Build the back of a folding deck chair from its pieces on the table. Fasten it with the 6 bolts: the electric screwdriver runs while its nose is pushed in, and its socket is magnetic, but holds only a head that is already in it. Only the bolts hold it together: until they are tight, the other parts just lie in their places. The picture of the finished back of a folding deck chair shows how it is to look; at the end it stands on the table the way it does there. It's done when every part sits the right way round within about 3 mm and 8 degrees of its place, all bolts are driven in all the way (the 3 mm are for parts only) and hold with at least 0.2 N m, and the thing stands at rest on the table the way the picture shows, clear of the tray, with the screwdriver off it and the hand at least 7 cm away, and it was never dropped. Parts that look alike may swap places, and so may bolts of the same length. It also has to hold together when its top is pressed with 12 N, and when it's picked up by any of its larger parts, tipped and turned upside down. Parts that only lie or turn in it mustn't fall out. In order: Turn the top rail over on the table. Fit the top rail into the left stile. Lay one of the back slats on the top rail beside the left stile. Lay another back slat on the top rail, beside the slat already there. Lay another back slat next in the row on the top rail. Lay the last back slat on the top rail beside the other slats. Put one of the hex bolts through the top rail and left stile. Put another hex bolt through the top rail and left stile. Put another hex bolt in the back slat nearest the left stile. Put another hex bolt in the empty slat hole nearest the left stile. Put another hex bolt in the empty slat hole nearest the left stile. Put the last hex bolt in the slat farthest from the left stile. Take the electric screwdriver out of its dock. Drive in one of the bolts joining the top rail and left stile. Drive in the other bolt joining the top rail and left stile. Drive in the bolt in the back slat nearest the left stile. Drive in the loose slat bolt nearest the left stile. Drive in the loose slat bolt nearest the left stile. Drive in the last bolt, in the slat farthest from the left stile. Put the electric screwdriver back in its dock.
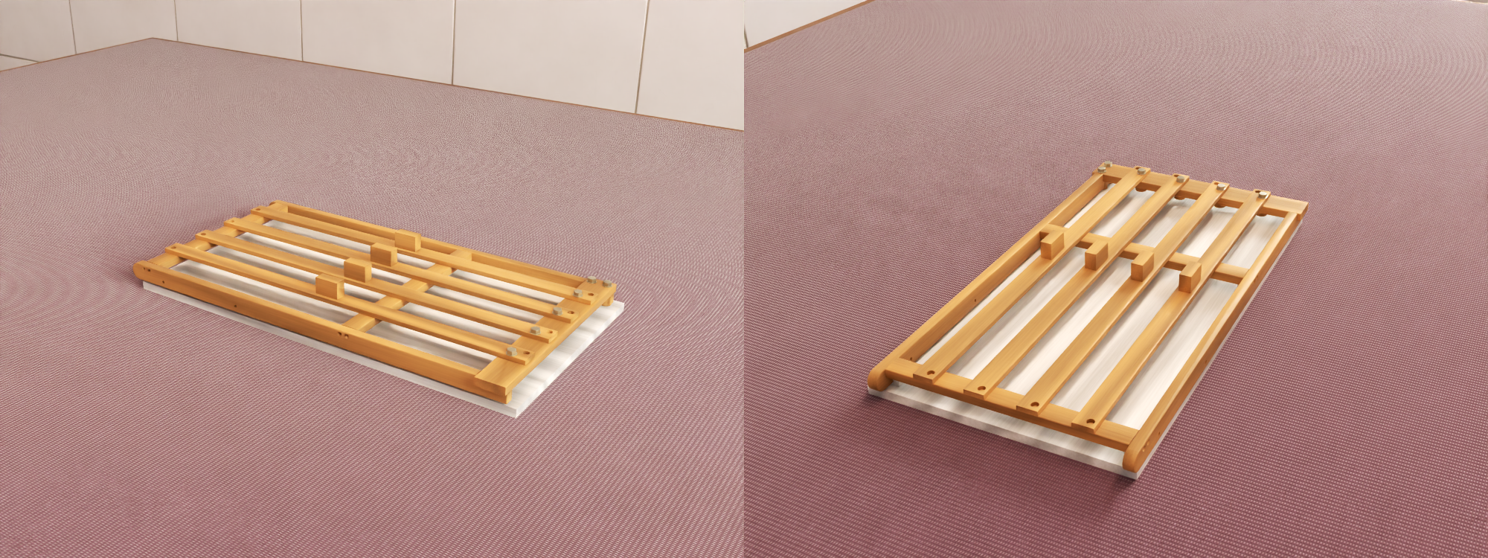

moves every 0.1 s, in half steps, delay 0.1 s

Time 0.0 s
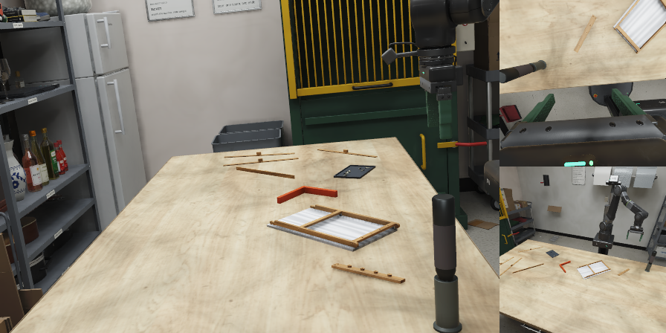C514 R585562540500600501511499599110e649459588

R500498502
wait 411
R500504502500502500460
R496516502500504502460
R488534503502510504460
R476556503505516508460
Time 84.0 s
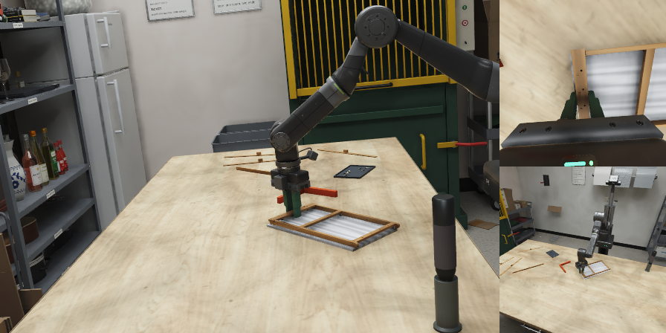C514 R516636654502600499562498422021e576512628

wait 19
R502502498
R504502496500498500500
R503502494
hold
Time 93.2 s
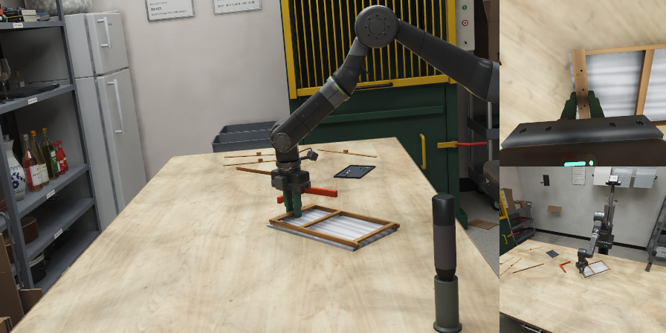C514 R517636653502600499563498423021e576511627

hold
hold
R500502500
hold
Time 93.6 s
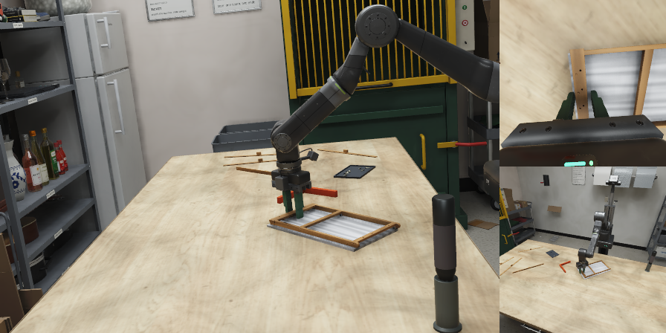C514 R517636652502600499564498423031e576511627

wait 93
R502500500
R502488500
R502472500
R502448500
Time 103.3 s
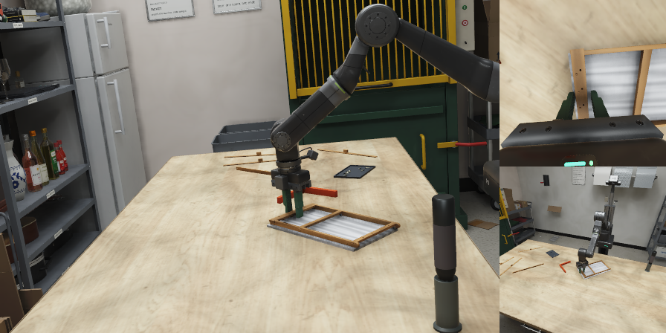C514 R517634652502600499564498423031e577511627

R502432500
R502440500
R502464500
R500480500
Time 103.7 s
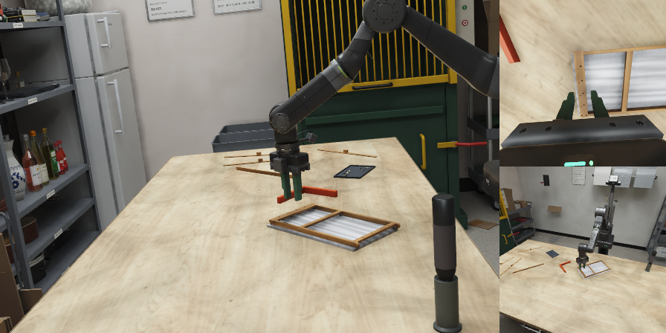C514 R517622652502600499564498423031e581503626

R500486500
hold
R502498500
hold
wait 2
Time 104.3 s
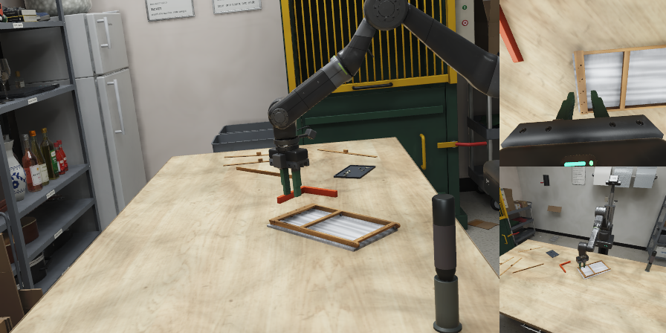C514 R517620653502600499564498423031e582502626

hold
B500495500
B500487500
B500478500
B501469500
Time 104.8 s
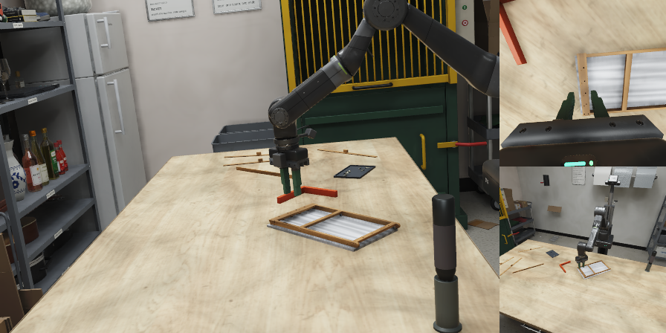C514 R517620657502600499564498423031e583502631

B501461500
B500455500
R502498502 B500449500
B501443500
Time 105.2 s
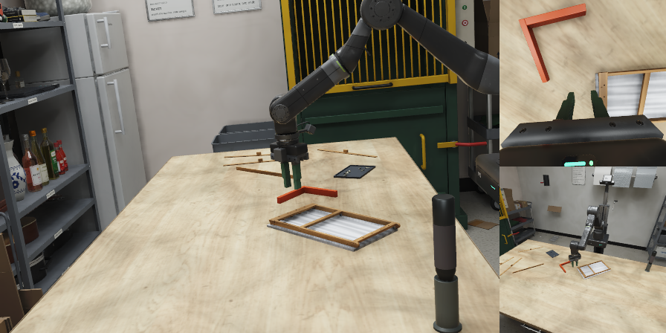C514 R519620677502600499564498423031e584502651

B501439500
B501435500
B501433499
B501431499
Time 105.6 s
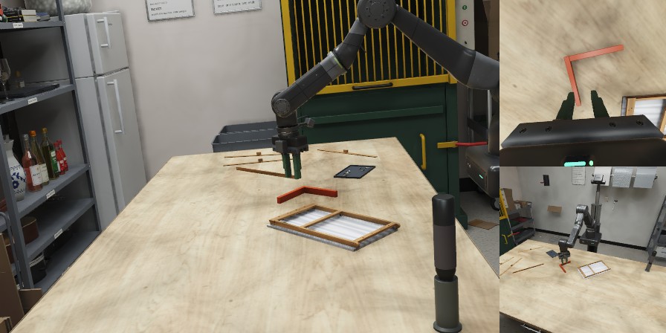C514 R522620706502600499564498423031e587502679

B501431500
B501432500
B501435500
B501438500
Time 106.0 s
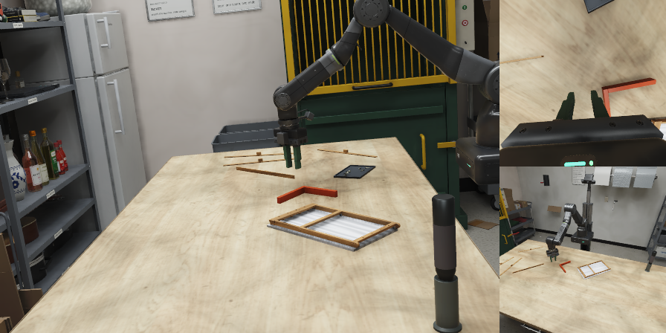C514 R525620736502600499564498423031e590502709

B500441500
B500446500
B501453500
B501460500
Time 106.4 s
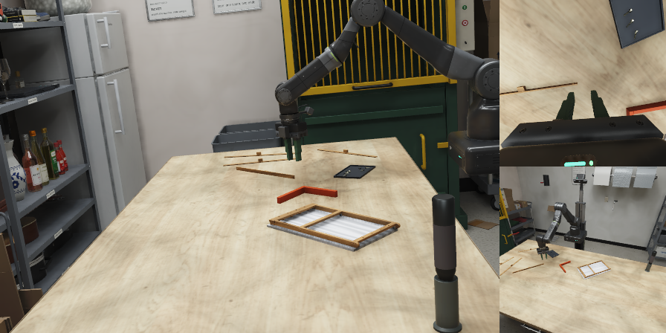C514 R527620758502600499564498423031e592502728

B500467500
B500475500
R502498498500500500500 B500484500
B500492500
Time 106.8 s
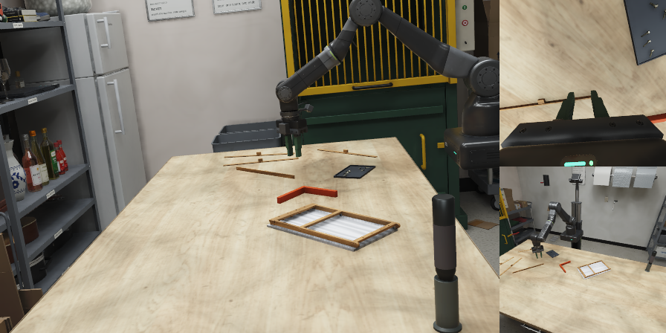C514 R528620771502600499564498423031e593502745

hold
hold
hold
hold
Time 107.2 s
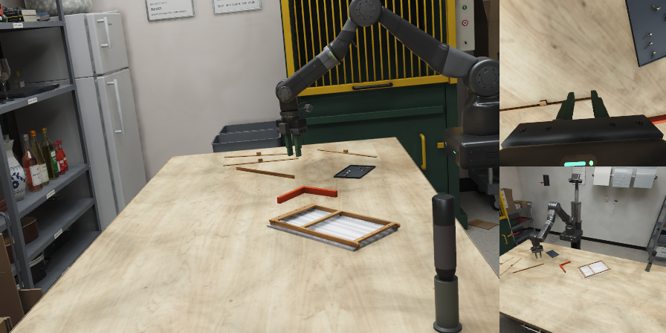C514 R528620772502600499564498423031e593502745

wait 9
R498498502
R489498507
R472498517500498500500
R451496530500496500500
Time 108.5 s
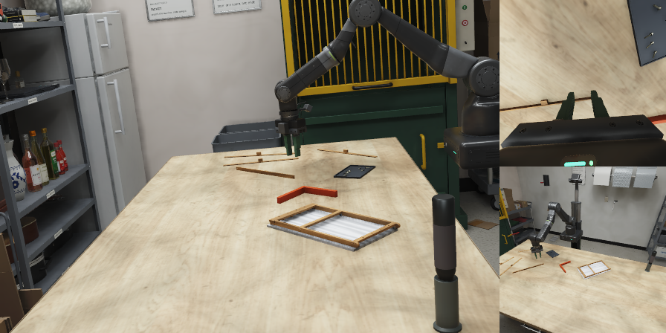C514 R527620772502600499564498423031e593503746

R432496540500496502500
R421498545500496502500
R419502547500496502500
R423508545500496502500
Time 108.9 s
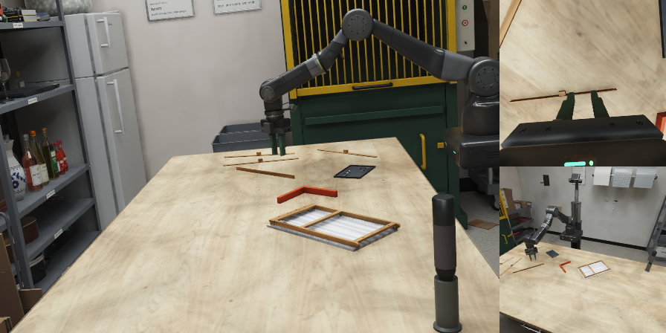C514 R513620781502600499566498425031e586515750

R440510535500496502500
R468512520
R489510507
R496506500
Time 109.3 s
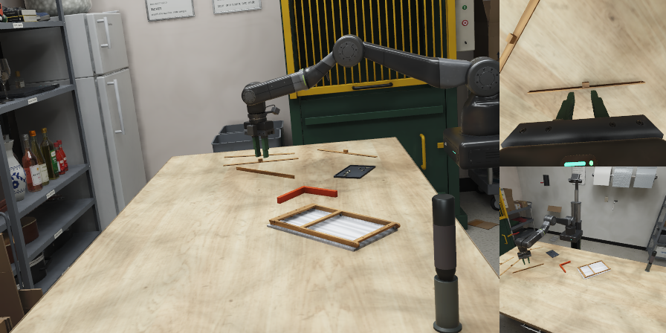C514 R500622788501600499568498427031e580533754

R498502500
hold
R502500500
hold
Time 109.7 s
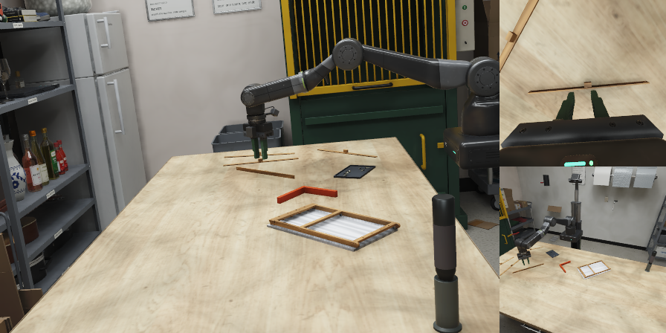C514 R499623789501600499568499427031e580535754

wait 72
R504502500
R512512499
R518526500502500502500
R524542501
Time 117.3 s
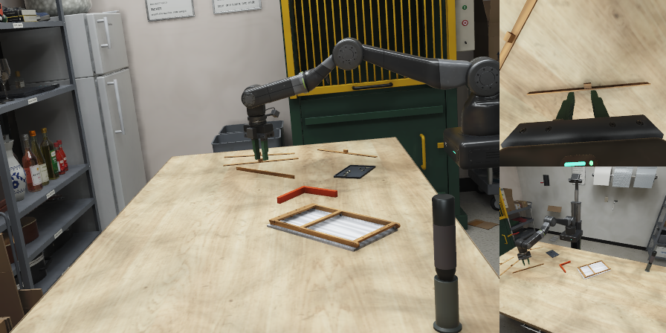C514 R500625789501600499568499427031e580535754

R526548499
R514536496
R501520494
R493508491
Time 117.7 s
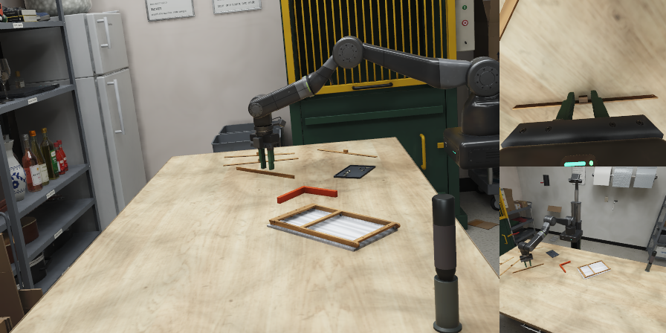C514 R504635789500600500568500427031e580535754

R491502489
R490500487
R490498487
R490498487
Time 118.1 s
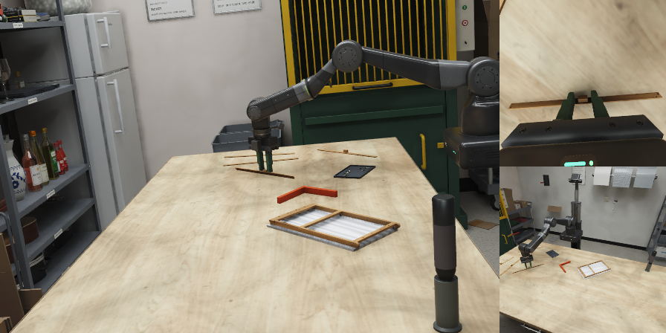C514 R501636786500600500568500427031e579537753

R491498489
R493498493
R495498494
hold
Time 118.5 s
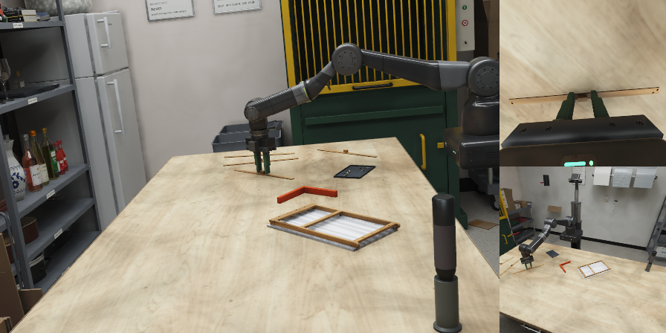C514 R499636785500600500568500427031e578539752

hold
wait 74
R502498498500500500497
R500498496
R498498496
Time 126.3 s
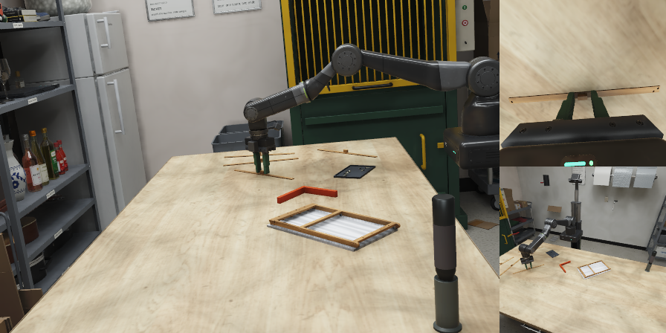C514 R499636784500600500568500427031e578540752

hold
R502498498500500500497
hold
R502496500500500500497
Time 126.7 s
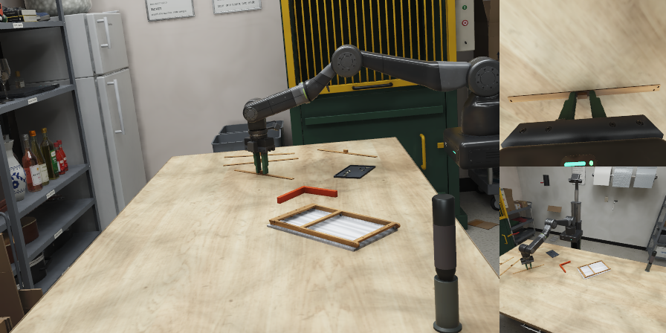C514 R498636784500600500568499427025e578540752

hold
R502498500500500500497
hold
R502498498500500500497
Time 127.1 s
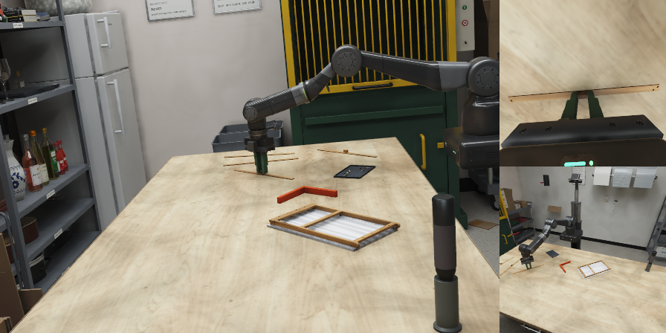C514 R498635784501600500568499427019e578540752

hold
hold
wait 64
R502494500
R500482500
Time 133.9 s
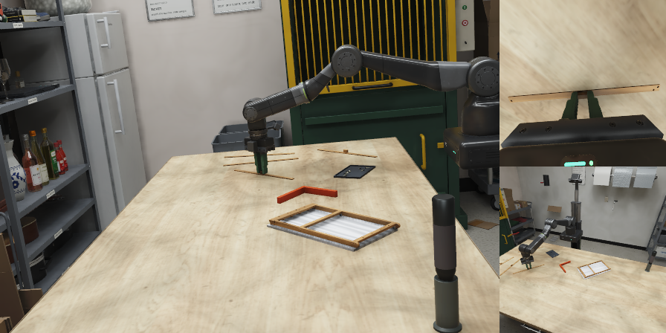C514 R498635784501600500568499427018e578540751

R502464496500498500500
R506440483500490500500
R510432467500482500500
R512450448500474500500
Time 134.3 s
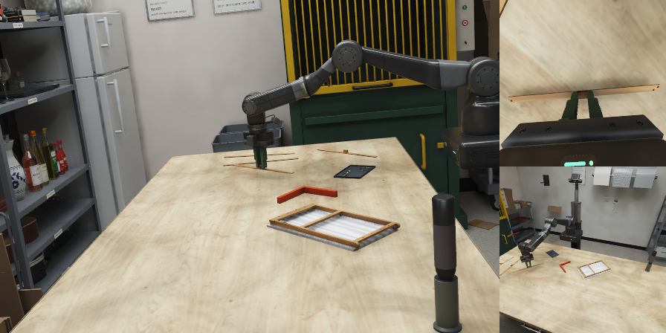C514 R499628782501600500570499429018e579534750

R515474434500466500500
R516488428500462500500
R516492428500462500500
R514496430500464500500
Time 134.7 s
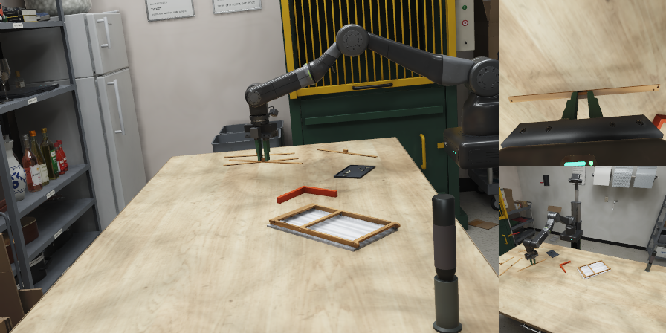C514 R502621767500600500587500451018e582521741

R514498430500464500500
R516498430498462500500
R518498430498462500500
R518500430500464500500
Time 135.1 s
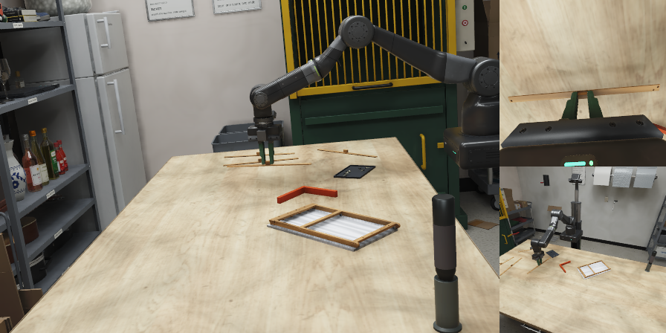C514 R504621753500600500597500475018e584517734

R516502430500464500500
R515498432500464500500
R515496432500464500500
R516498432500462500500
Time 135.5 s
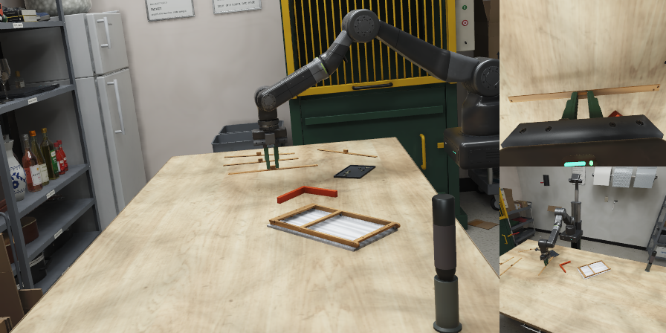C514 R508621738500600500600500503018e586513726

R515498432498462500500
R513496432498464500500
R514496430500464500500
R516498430500462500500
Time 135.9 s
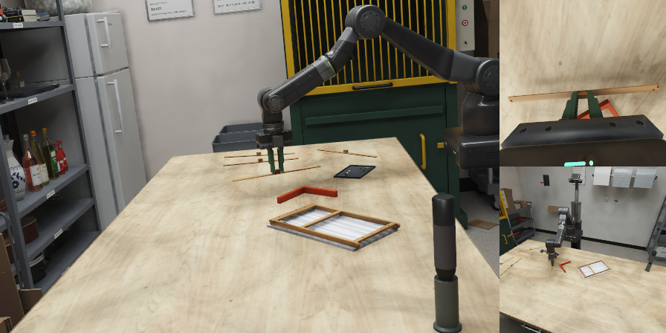C514 R511621723500600499595500531018e588510718

R518498430500462500500
R516498430500464500500
R516498430500464500500
R516498432500464500500
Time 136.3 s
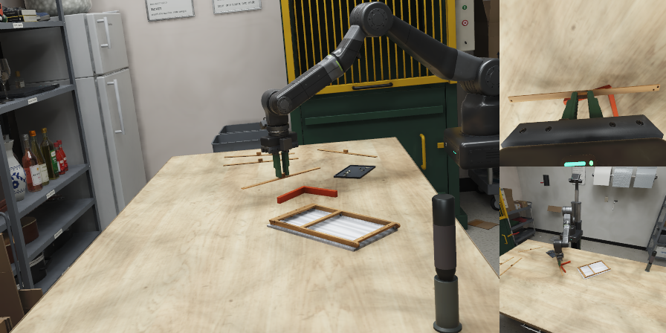C514 R514621705500600500580500560018e591509707

R516498432498462500500
R515498432498462500500
R513498432500464500500
R515498432500464500500
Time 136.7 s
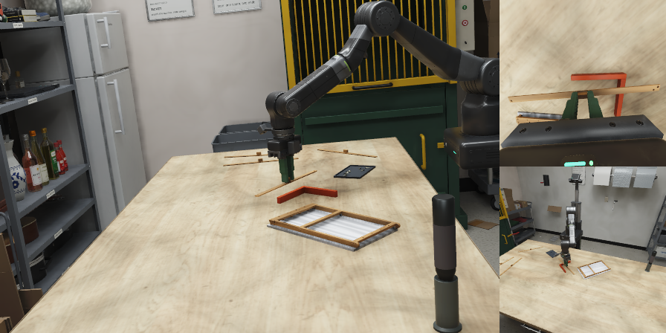C514 R517621691500600499562500578018e593509701

R515496432500464500500
R516496430500464500500
R516498430498462500500
R515498432498462500500
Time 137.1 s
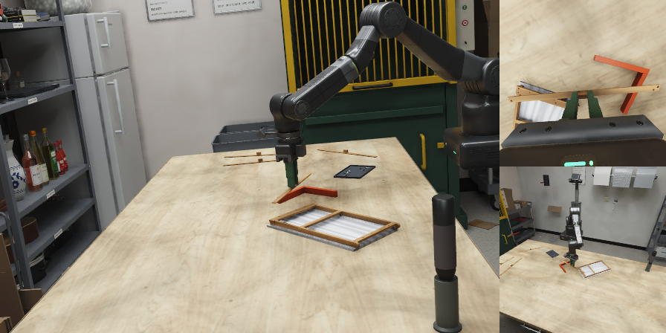C514 R520620675500600500538500592018e596510692

R513498432500464500500
R513498432500464500500
R515500432500462502500
R517502434498462502500
